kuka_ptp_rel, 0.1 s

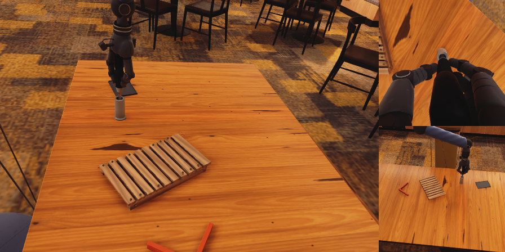R joints 85 -2 -112 96 -69 -5 69, 576 211 168, -5 0 -100, -47 88 3, 15, tips 0 -19 175, 15 23 178, -15 13 175. Torso joints 901. Base. Camera 592 -812 708, 20 79 -58, 98 -18 10

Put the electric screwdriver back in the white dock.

PTP_REL {A1 -0.41, A2 -0.20, A3 -0.64, A4 -0.57, A5 0.63, A6 -0.24, A7 -0.35}
GRIP(0.3)
